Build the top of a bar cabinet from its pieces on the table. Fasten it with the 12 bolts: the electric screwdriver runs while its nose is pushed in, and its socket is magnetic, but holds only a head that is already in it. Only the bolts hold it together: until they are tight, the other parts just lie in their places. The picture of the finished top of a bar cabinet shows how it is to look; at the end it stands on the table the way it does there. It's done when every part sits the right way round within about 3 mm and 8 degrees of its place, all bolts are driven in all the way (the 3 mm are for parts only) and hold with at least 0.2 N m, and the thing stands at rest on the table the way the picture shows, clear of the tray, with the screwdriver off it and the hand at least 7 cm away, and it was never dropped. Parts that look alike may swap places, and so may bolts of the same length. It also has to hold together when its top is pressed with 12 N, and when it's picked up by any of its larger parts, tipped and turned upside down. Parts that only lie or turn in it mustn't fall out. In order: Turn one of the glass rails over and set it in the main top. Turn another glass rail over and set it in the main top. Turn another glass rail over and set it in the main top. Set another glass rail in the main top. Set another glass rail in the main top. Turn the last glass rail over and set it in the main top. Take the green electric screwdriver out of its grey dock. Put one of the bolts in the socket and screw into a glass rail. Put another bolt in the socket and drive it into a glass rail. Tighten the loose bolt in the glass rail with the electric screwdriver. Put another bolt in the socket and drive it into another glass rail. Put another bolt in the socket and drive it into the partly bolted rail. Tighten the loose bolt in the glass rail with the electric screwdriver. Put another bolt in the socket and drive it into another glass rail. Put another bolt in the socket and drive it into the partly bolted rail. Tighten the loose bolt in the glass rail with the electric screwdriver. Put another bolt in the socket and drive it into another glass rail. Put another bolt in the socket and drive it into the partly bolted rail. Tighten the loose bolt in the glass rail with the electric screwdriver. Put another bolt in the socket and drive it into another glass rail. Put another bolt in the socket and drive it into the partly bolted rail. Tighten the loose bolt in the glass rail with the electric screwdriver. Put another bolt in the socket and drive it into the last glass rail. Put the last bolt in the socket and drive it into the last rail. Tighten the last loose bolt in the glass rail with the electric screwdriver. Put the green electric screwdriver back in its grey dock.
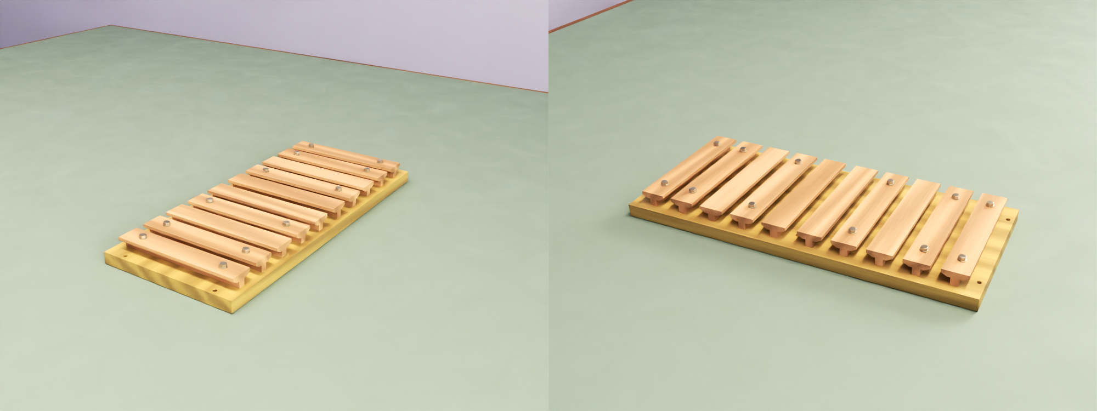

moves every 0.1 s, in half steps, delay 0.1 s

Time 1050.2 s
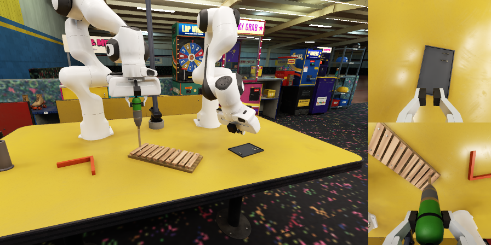C517 R452542435500600501405501469036e373435504 L570577454543586528555500416011e546442517

L514510502490560518500
L514510502494560519500
L515508500496560520500
L516506501498560520500
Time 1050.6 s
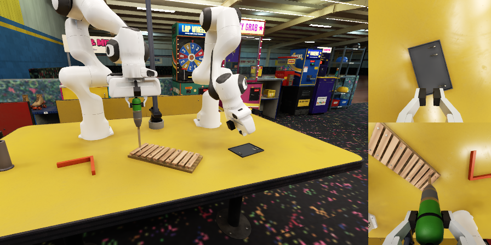C517 R452542435500600501405501469036e373435504 L573579454539592505513500401011e550440522

L515506500500560521500
L515508500504558522500
L515508500505554518500
L515506500505552516500
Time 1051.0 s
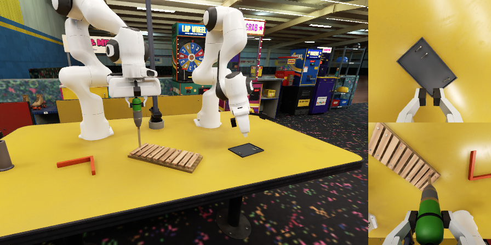C517 R452542435500600501405501469036e373435504 L576580454524597492469500405011e554441522

L511506504508552515500e527502502
L511506504510552516500
L513506504512556514500e535502509
L515508505512558514500
